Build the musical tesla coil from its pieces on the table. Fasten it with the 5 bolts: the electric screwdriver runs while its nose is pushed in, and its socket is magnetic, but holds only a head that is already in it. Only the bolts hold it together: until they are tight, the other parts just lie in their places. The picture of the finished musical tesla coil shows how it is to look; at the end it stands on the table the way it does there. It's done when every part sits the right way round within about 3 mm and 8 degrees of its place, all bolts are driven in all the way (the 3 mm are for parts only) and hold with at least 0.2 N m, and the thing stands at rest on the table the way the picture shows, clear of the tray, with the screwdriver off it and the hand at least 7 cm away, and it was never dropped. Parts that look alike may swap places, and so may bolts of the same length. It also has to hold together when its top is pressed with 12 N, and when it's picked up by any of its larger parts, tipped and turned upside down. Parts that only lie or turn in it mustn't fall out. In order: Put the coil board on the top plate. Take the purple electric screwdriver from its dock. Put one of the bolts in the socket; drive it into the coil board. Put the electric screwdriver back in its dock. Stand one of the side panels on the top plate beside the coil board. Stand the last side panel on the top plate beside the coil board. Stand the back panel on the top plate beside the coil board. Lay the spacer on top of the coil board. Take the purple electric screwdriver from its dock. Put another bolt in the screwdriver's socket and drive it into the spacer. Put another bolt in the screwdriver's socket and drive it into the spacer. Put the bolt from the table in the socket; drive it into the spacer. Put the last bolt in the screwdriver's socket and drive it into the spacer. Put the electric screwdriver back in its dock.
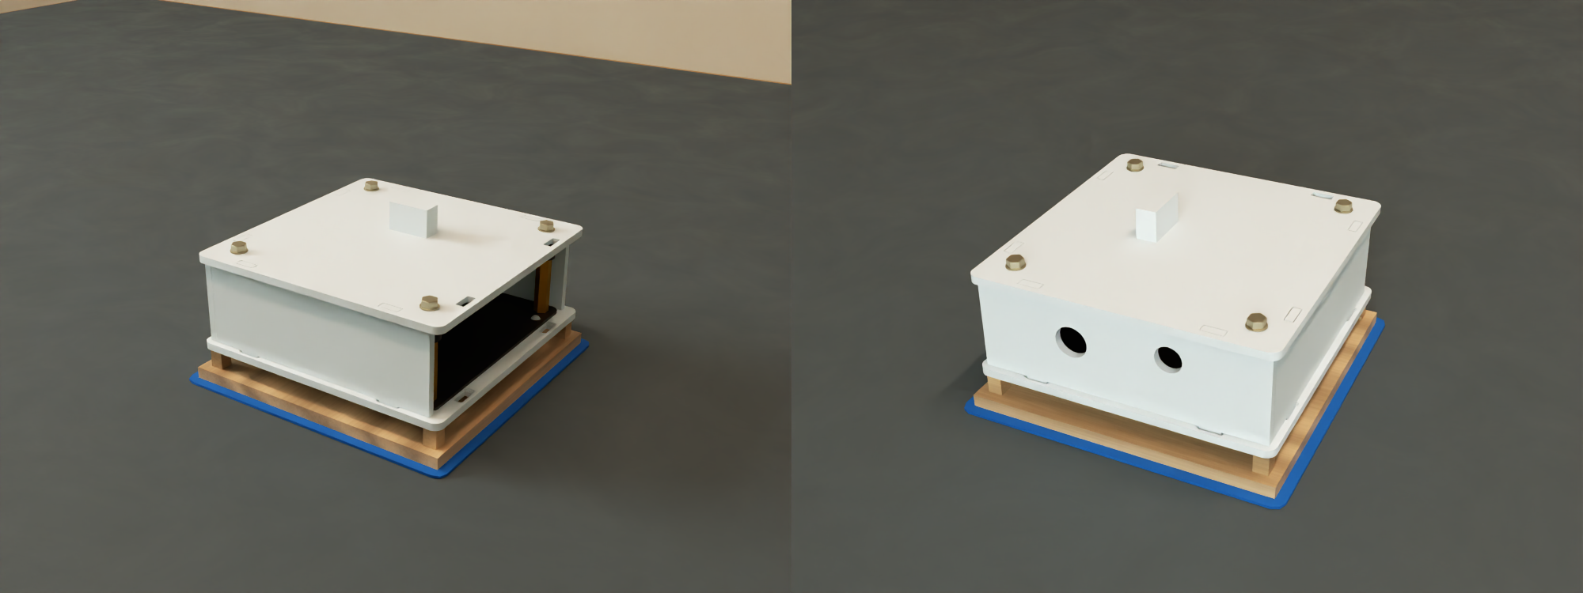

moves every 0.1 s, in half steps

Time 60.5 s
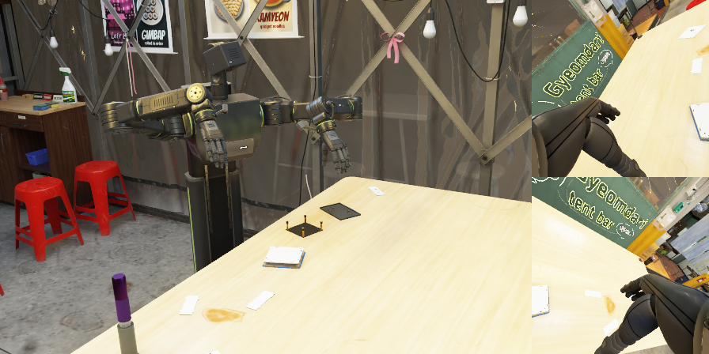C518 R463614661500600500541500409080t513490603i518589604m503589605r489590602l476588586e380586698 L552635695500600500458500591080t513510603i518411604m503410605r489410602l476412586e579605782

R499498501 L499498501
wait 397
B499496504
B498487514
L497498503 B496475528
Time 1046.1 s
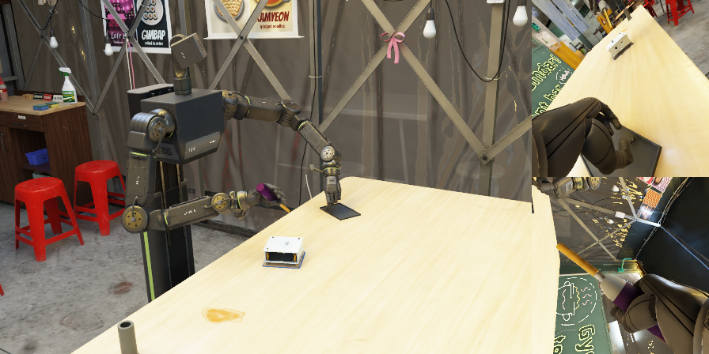C518 R511658682583529452553431549000t511541600i517539604m503537602r490538602l477539591e389672694 L557698773499600500504500600007t514475590i515446592m506464562r492466555l482467550e521620847

L501470504500466497500
L504476504499474499500
hold
L501492501499492499500
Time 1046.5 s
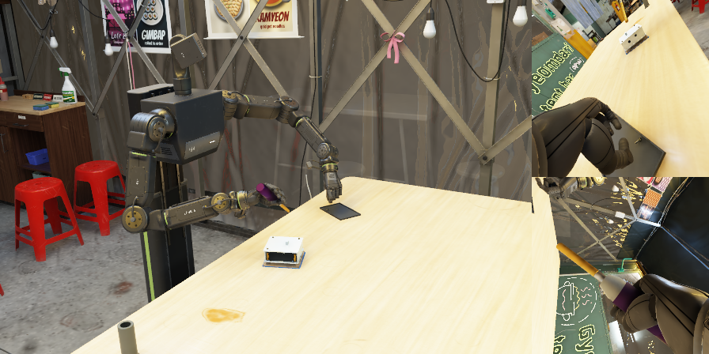C518 R511658682583529452553431549000t511541600i517539604m503537602r490538602l477539591e389672694 L558695774500600500490500599007t514475590i515446592m506464562r492466555l482467550e520617850

hold
hold
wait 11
L496502501
L494508503
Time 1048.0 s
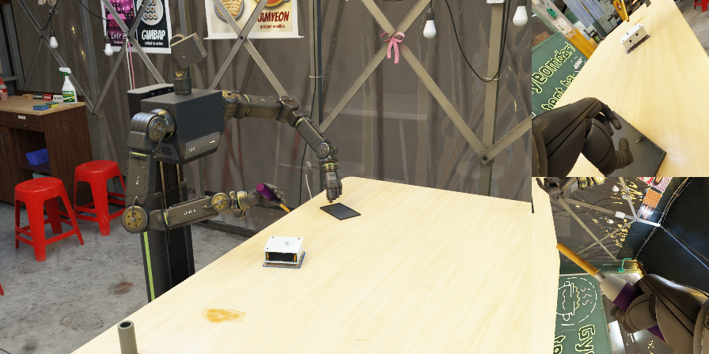C518 R511658682583529452553431549000t511541600i517539604m503537602r490538602l477539591e389672694 L558695774500600500489500599007t514475590i515446592m506464562r492466555l482467550e520616851

L491518503e504502493
L490530501
L490536501
L490538501
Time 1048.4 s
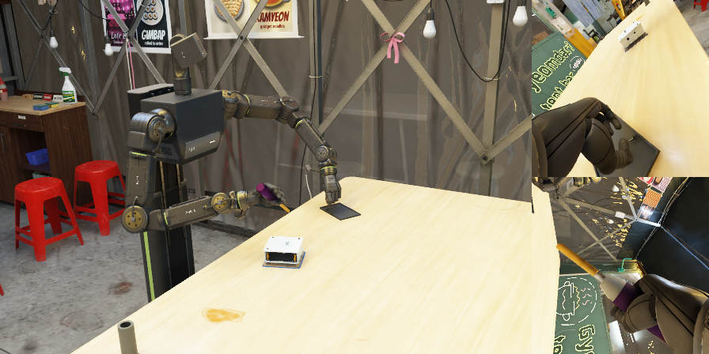C518 R511658682583529452553431549000t511541600i517539604m503537602r490538602l477539591e389672694 L557699774500600500489500599007t514475590i515446592m506464562r492466555l482467550e520617850

L493532501
L496524501
L497512500501500499500
hold
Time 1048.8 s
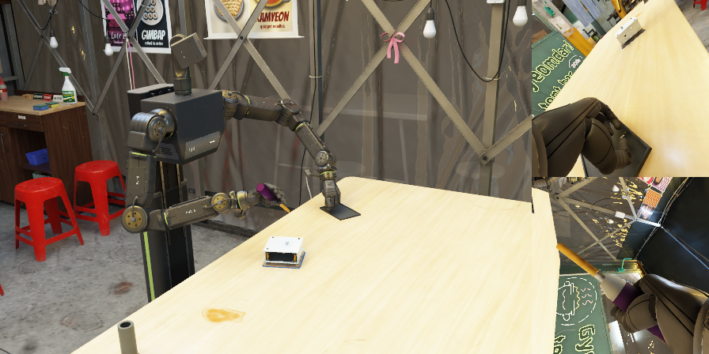C518 R511658682583529452553431549000t511541600i517539604m503537602r490538602l477539591e389672694 L557704774500600500489500599007t514475590i515446592m506464562r492466555l482467550e520619848

L497502500
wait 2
L497498500
hold
L497498500
L497502500
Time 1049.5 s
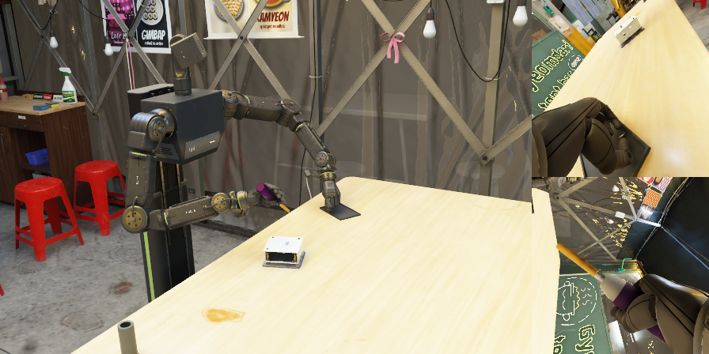C518 R511658682583529452553431549000t511541600i517539604m503537602r490538602l477539591e389672694 L556704774500600500489500599007t514475590i515446592m506464562r492466555l482467550e520620848

L496504501
L496506501
L497498500
Li500500501
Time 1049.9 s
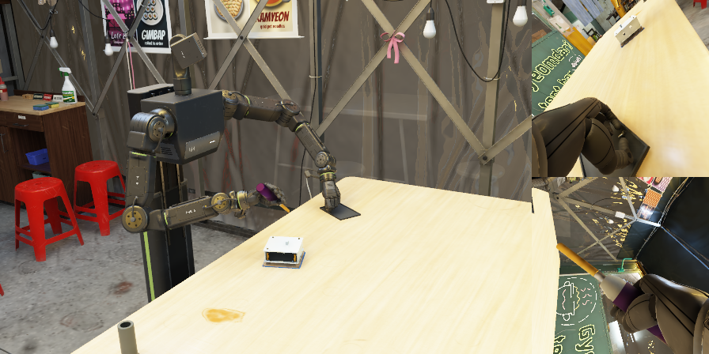C518 R511658682583529452553431549000t511541600i517539604m503537602r490538602l477539591e389672694 L556705775500600500489500599007t514475590i515446591m506464562r492466555l482467550e520620848

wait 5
L496498501
L496500501
Lt500497500i500503500
Lt501498499i501503499
Lt501496498i501505498m500500497r500500498l500500498
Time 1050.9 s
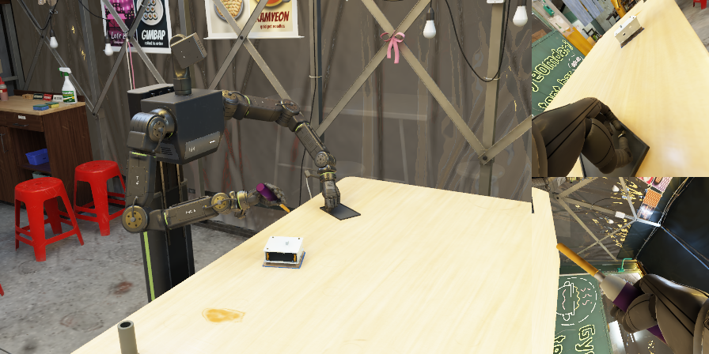C518 R511658682583529452553431549000t511541600i517539604m503537602r490538602l477539591e389672694 L556705775500600500489500599005t514473590i515448592m506464562r492466555l482467550e520620848

Lt501497498
L497500500r500500497l501500498
Lt500498500i500502500m500500497l501500498
L499500499t500498500i500502500r500500498
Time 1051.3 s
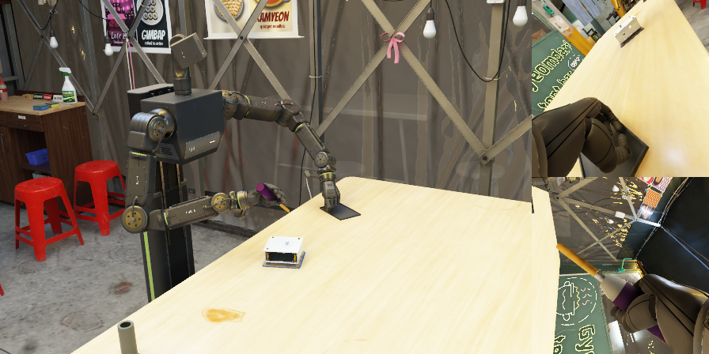C518 R511658682583529452553431549000t511541600i517539604m503537602r490538602l477539591e389672694 L556705775500600500489500599000t515470588i516452590m506464559r492466553l482467548e520620848

Lt499501502i499498502m500500502r500500502l500500501
Li499497502m500500505l500500503
Li499496502
Li499496502m500500502r500500502
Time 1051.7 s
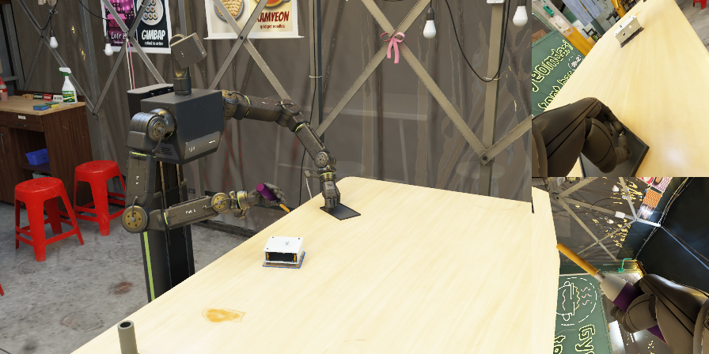C518 R511658682583529452553431549000t511541600i517539604m503537602r490538602l477539591e389672694 L556705775500600500489500599001t514471590i515451591m506464562r492466554l483467549e520620848

L497500500l500500501
hold
Lt500499500i500501500
Lt501496498i501504498m500500499r500500499l500500499
L497502500501500501500t501495498m500500497r500500497l500500498
Li501504498
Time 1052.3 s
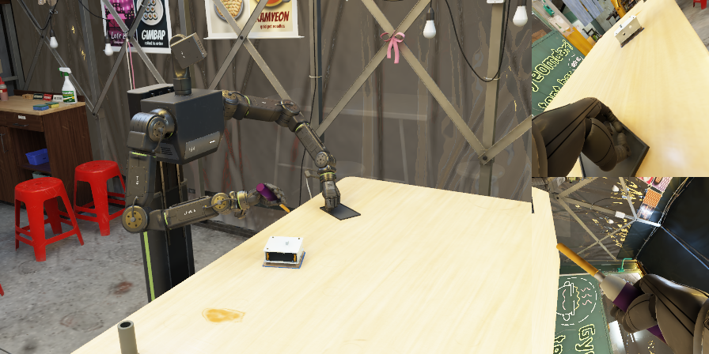C518 R511658682583529452553431549000t511541600i517539604m503537602r490538602l477539591e389672694 L556705775500600500489500599000t515468589i516453590m506464560r492466554l482467549e520620848

L497500500m500500497l501500498
Lm500500497r500500498l501500498
Lt499503502i499498502m500501503r500500502l500500502
L497498500i499497503m500501503l500500502
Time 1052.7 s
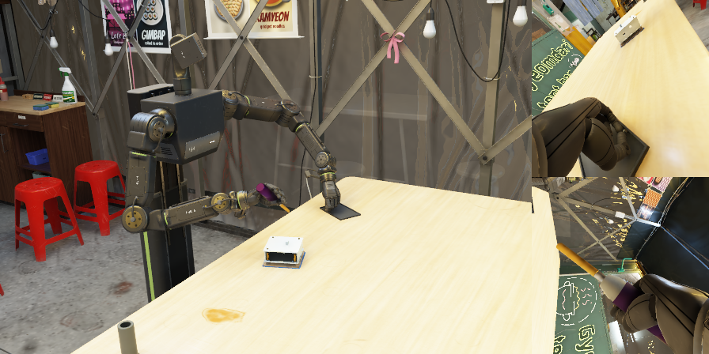C518 R511658682583529452553431549000t511541600i517539604m503537602r490538602l477539591e389672694 L556705775500600500489499599000t515467589i516454590m506464559r492466553l483467548e520620848

Lm500500502
Li499497502m499499501r500500502l500500501
hold
Li499497501m500500502
Lt500498500i500501501m500500502
Lt500495500i500505500
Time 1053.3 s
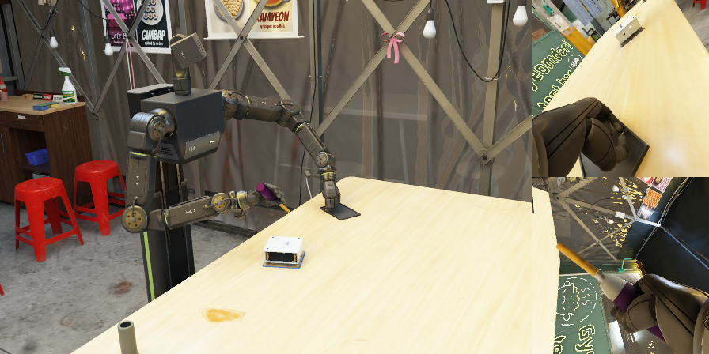C518 R511658682583529452553431549000t511541600i517539604m503537602r490538602l477539591e389672694 L556705775500600500489500599000t514469591i515452592m505464562r492466556l482467550e520620848

hold
L497502500t500496500i501505499m500499500
Lt501499499i501503498
Lt501496497i501505497m500500498r500500498l500500498
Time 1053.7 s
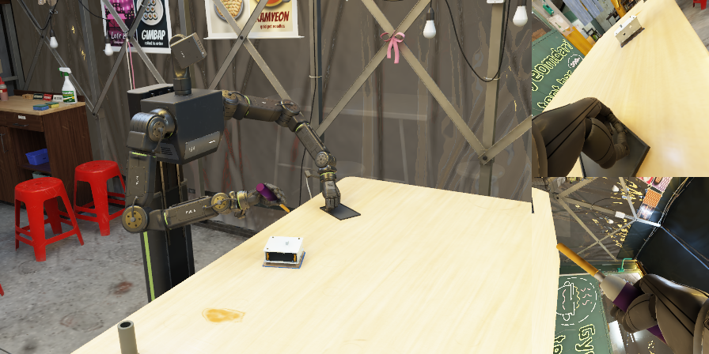C518 R511658682583529452553431549000t511541600i517539604m503537602r490538602l477539591e389672694 L556705775500600500489500599000t514466591i516455592m505463562r492466556l482467550e520620848

L497500500m500500497
Lr500500497
Lm500500497l501500498
Lm500500497r500500498
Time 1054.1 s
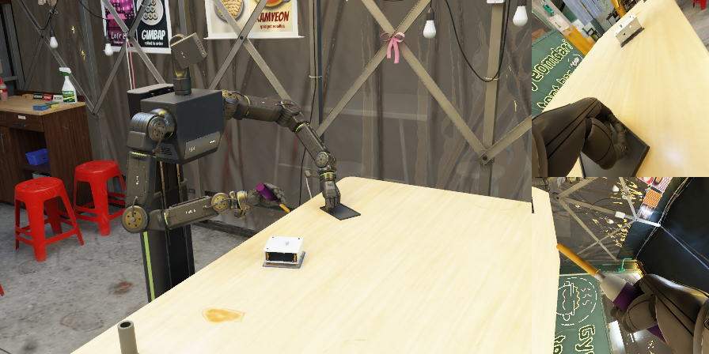C518 R511658682583529452553431549000t511541600i517539604m503537602r490538602l477539591e389672694 L556705775500600501489499599000t514466590i516455592m505464559r492466553l483467547e520620848

Rl499498500 Lr499500498l501500498
Lm500500497r499500498l500500498
Lr500500498
Lr500499498l500499499
L497498500m500499499l500499499
L497494500m500499499
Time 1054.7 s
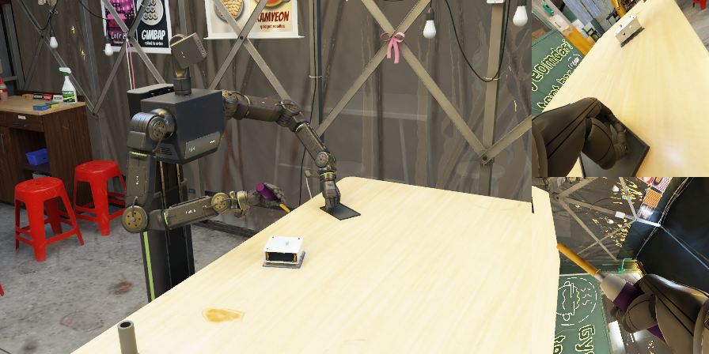C518 R511658682583529452553431549000t511541600i517539604m503537602r490538602l477539591e389672694 L556705775500600501489499599000t514466590i516455592m505463555r492466550l482467545e520620848

Rl500497499 L497486500r500499499l500499499
L499476501
L499470501
L499470501r500499499
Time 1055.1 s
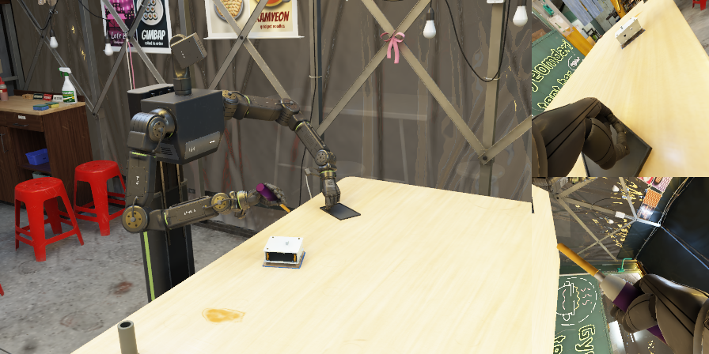C518 R511658682583529452553431549000t511541600i517539604m503537602r490538602l477539591e389672694 L556702775500600501489499599000t514466590i516456592m505463554r492465549l482466544e520619849

L497476500
hold
hold
hold
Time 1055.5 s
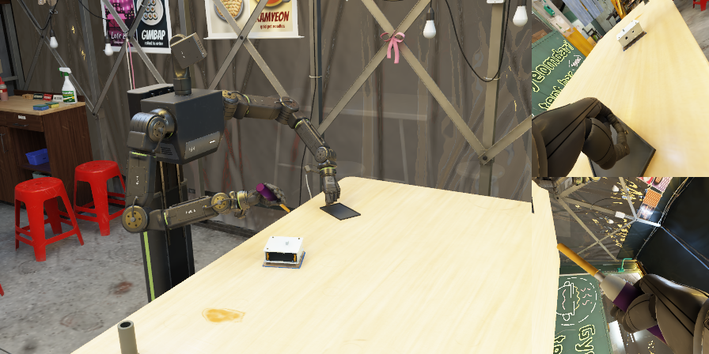C518 R511658682583529452553431549000t511541600i517539604m503537602r490538602l477539591e389672694 L556699775500600501489499599000t514466590i516456592m505463554r492464548l482466544e520617850

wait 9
L496496496
L492488488497496503500
L483478473496492507500
L469466447493486512500
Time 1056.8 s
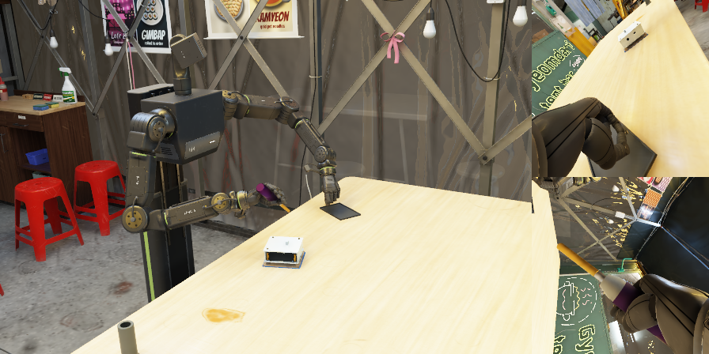C518 R511658682583529452553431549000t511541600i517539604m503537602r490538602l477539591e389672694 L555698773498600500488500599000t514466590i516456592m505463554r492464548l482466544e520617850

L457458425489482518500
L446458408486476524500
L441462402485472528500
L438468399482470531500e521506464
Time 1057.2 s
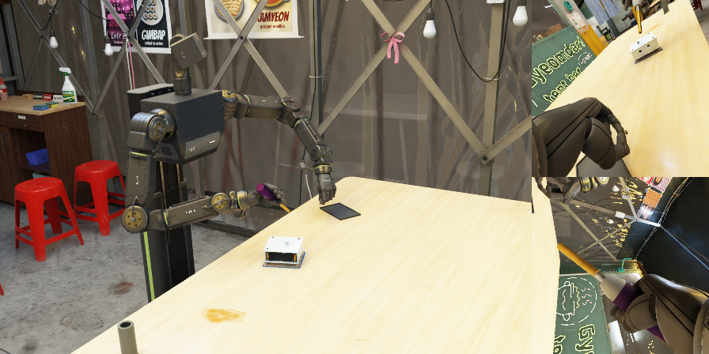C518 R511658682583529452553431549000t511541600i517539604m503537602r490538602l477539591e389672694 L548692760487599493476504597000t514466590i516456592m505463554r492464548l482466544e522617847

L437474397481468532500
L441478402479468530500
L442482409478468532500
L449482416478468532500
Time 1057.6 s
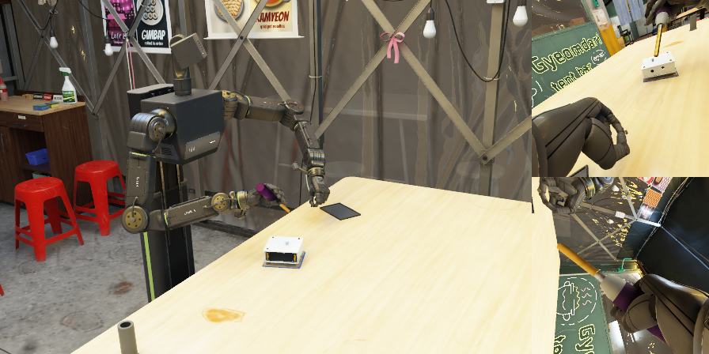C518 R511658682583529452553431549000t511541600i517539604m503537602r490538602l477539591e389673694 L539689744473594479458508591000t514466590i516456592m505463554r492464548l482466544e525619841

L450486423478468532500
L454488431478468532500
L458492438478468532500
L464496444476468533500
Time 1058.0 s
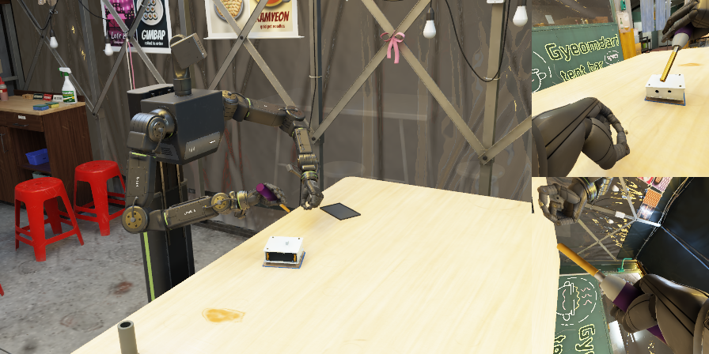C518 R511658682583529452553431549000t511541600i517539604m503537602r490538602l477539591e389672694 L531687732462585463442509581000t514466590i516456592m505463554r492464548l482466544e525626837

L471500451479466533500
L475506455479466533500
L477512461478468532500
L483518467479468530500
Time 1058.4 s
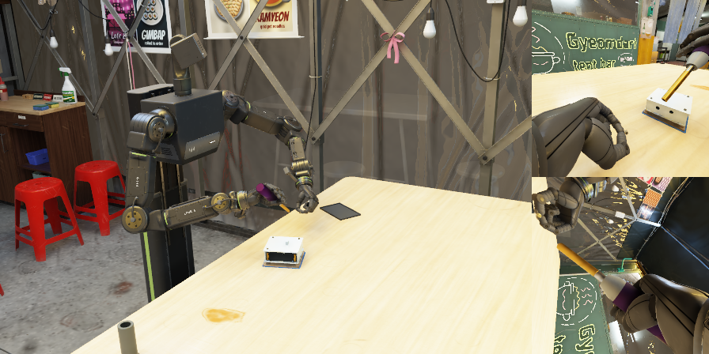C518 R511658682583529452553431549000t511541600i517539604m503537602r490538602l477539591e389672694 L527687724456573447427506568000t514466590i516456592m505463554r492464548l482466544e520637835

L485522473481472526500
L489520480485478522500
L492516488490484515500
hold
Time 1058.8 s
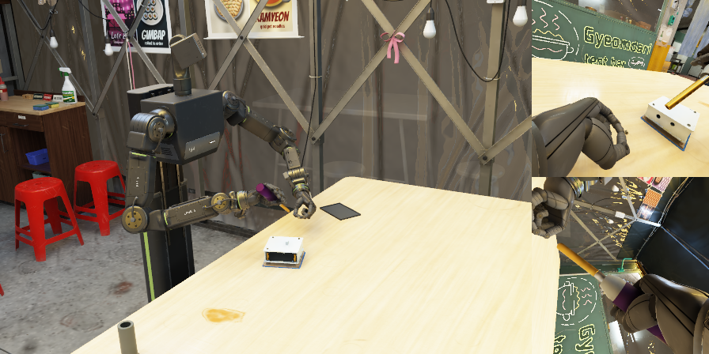C518 R511658682583529452553431549000t511541600i517539604m503537602r490538602l477539591e389672694 L525690720455561435418501558000t514466590i516456592m505463554r492464548l482466544e514646834

L496504498
Rt510525484
Lt501496498
hold
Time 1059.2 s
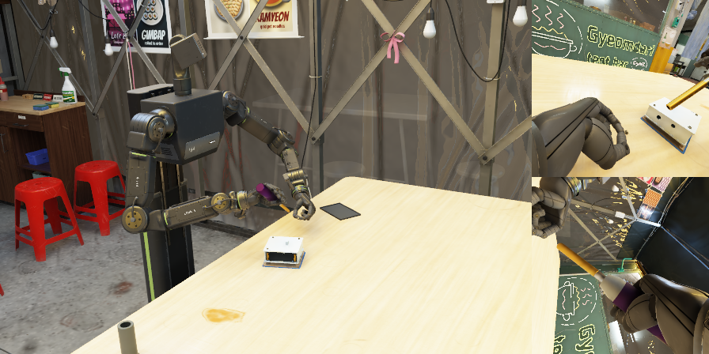C518 R511658682583529452553431549000t511541600i517539604m503537602r490538602l477539591e389672694 L525690719455560434417500556000t514466590i516456592m505463554r492464548l482466544e513648834

hold
Ri498481489
hold
Ri498481488
Ri498480488
hold
Ri498481489
hold
Rt510525485
Ri498480488
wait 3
R500500503501502501500
R501504507503502503500 L497498500
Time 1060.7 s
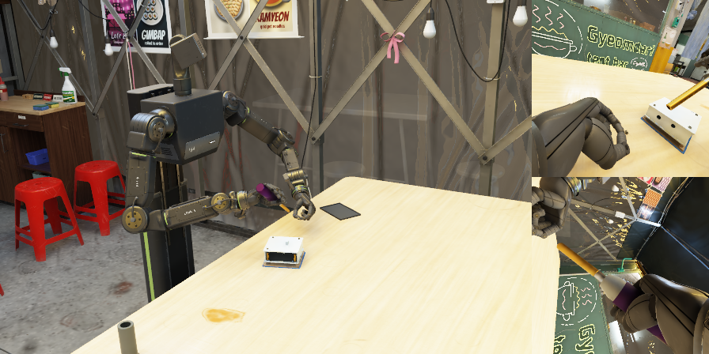C518 R511658682583529452553431549000t511541600i517539604m503537602r490538602l477539591e389673694 L525690719455560434417500556000t514466590i516456592m505463554r492464548l482466544e513648834

R505512511504506507500
R511522517505510511500
R515532525508514514500 L500498500
R519538532509516516500
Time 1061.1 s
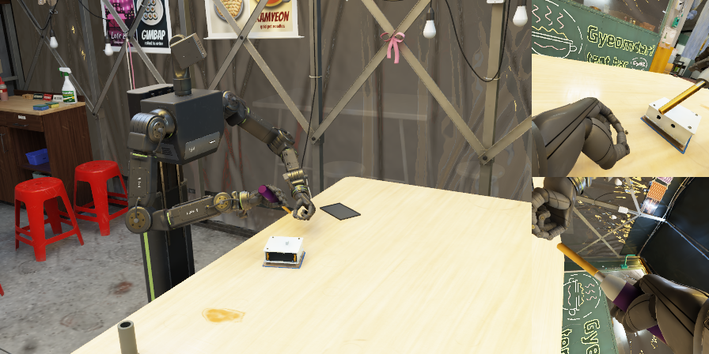C518 R512662684579534449558432545000t511541600i517539604m503537602r490538602l477539591e391675700 L525690719455560434417500556000t514466590i516456592m505463554r492464548l482466544e513648834

R519538535508516517500 L500500500
R519536535508516517500
R515530527508514514500
R511522520507512513500 L499498499
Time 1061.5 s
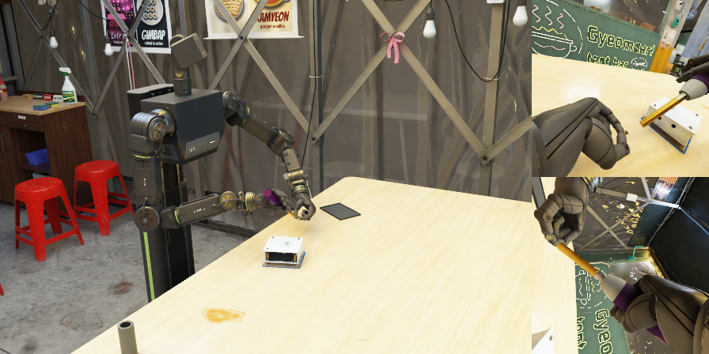C518 R516668688571543444567436536000t511541600i517539604m503537602r490538602l477539591e396677712 L525691719455560434417500556000t514466590i516456592m505463554r492464548l482466544e513648833

R507514513
hold
hold
L499496501
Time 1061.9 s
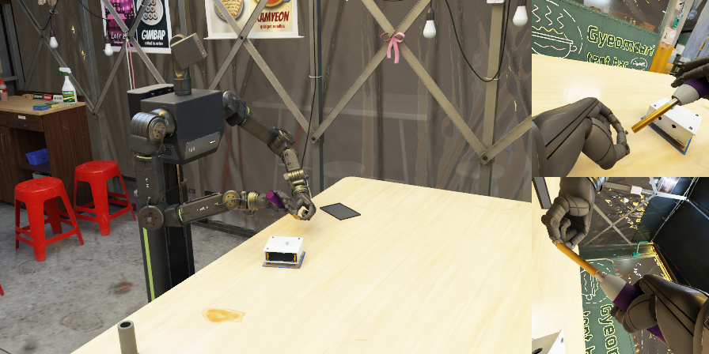C518 R517670690568546443571437533000t511541600i517539604m503537602r490538602l477539591e398678716 L525690719455560434417500556000t514466590i516456592m505463554r492464548l482466544e513648833

hold
hold
Rl499497499
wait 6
L496498498
L494498497
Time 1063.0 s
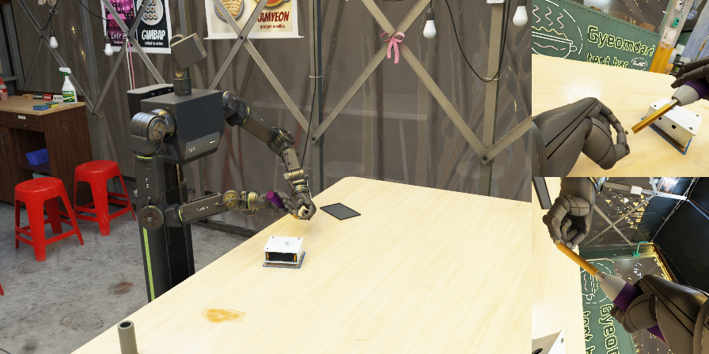C518 R517670690568546443571437533000t511541600i517539604m503537602r490538602l477538591e398678716 L525690719455560434417500556000t514466590i516456592m505463554r492464548l482466544e513647833

L493498496
L493498496
hold
hold
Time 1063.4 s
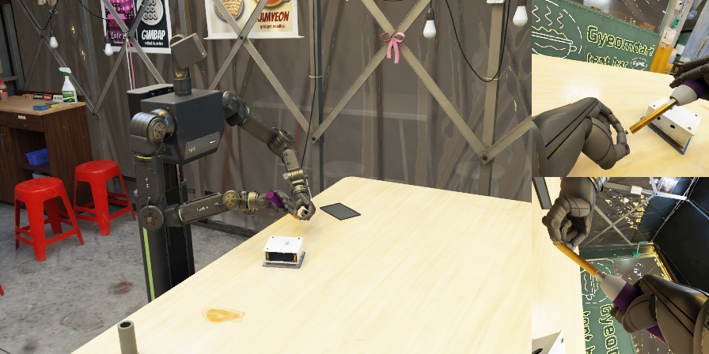C518 R517670690568546443571437533000t511541600i517539604m503537602r490538602l477538591e398678716 L524690719455560434417500556000t514466590i516456592m505463554r492464548l482466544e513648833

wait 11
Rl498498499
L497500500
hold
L496500501
hold
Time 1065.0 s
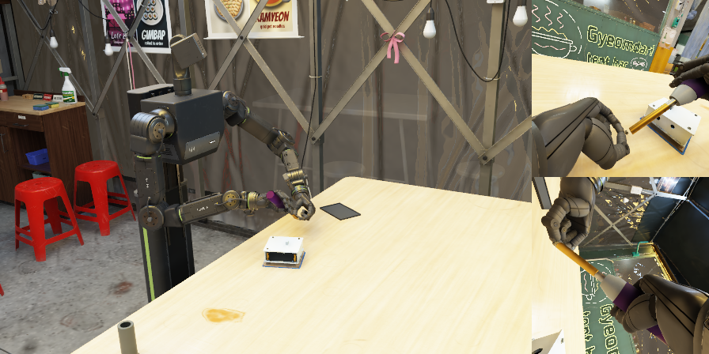C518 R517670690568546443571437533000t511541600i517539604m503537602r490538602l477539591e398678716 L524690719455560434417500556000t514466590i516456592m505463554r492464548l482466544e513648833

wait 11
L496498498
L496496498
L493494498
hold
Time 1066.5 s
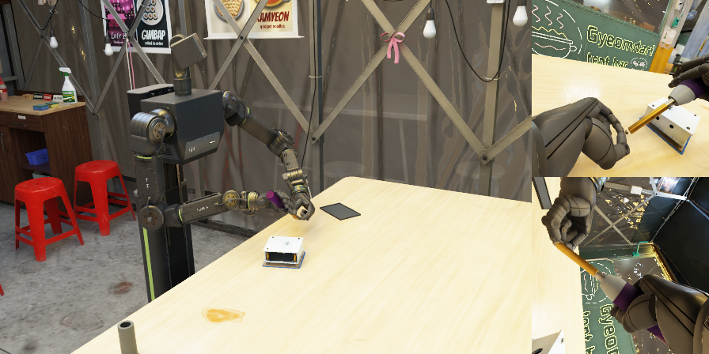C518 R517670690568546443571437533000t511541600i517539604m503537602r490538602l477539591e398678716 L524690718455560434417500556000t514466590i516456592m505463554r492464548l482466544e513648833

L494494497
L494494497
hold
L494496497
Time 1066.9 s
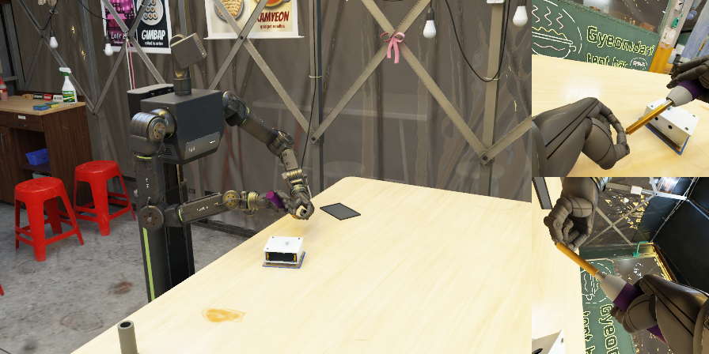C518 R517670690568546443571437533000t511541600i517539604m503537602r490538602l477539591e398678716 L523689718455560434417500556000t515466590i516456592m505463554r492464548l482466544e513649833

hold
hold
hold
hold
hold
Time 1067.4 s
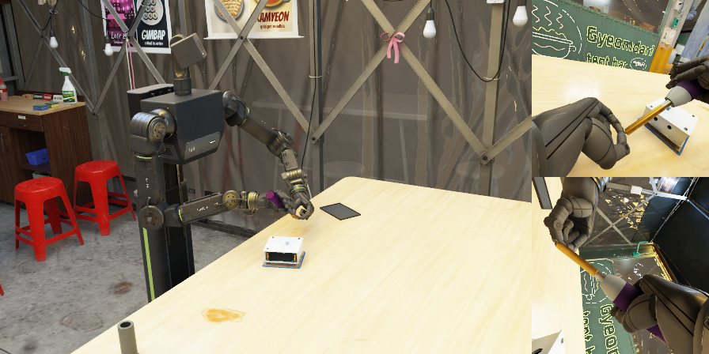C518 R517670690568546443571437533000t511541600i517539604m503537602r490538602l477539591e398678716 L523689718455560434417500556000t515466590i516456592m505463554r492464548l482466544e512649833

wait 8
R496496498
R494494497
R493490493
R489486488
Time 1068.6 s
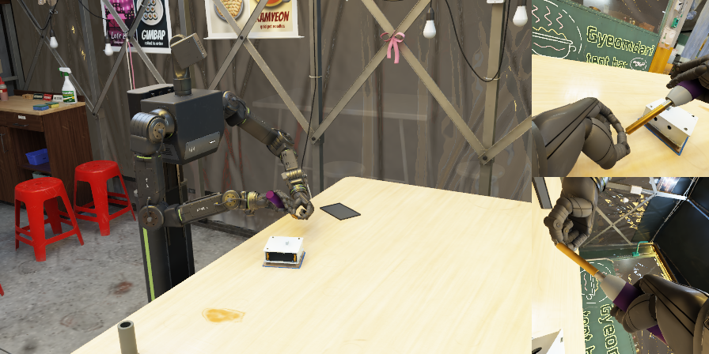C518 R516670690568546443571437533000t511541600i517539604m503537602r490538602l477539591e398678716 L523689718455560434417500556000t515466590i516456592m505463554r492464548l482466544e512649833

R485480484
R482476481 Lt500495497
R485478481 Lt500496498i501503498
R488482484
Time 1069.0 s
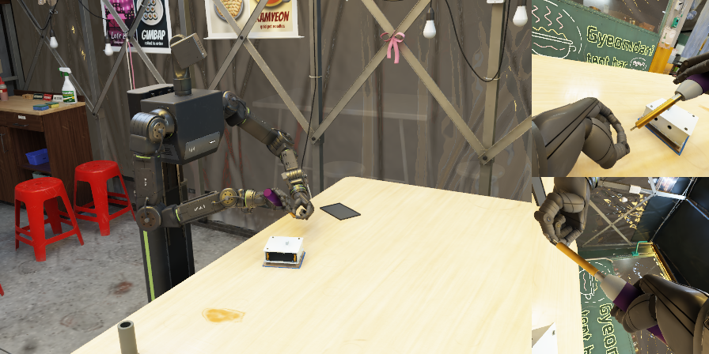C518 R514667687568546443571437533000t511541600i517539604m503537602r490538602l477539591e396677712 L523689718455560434417500556000t515465590i516457591m505463554r492464548l482466544e512649833

R490488490
hold
hold
hold
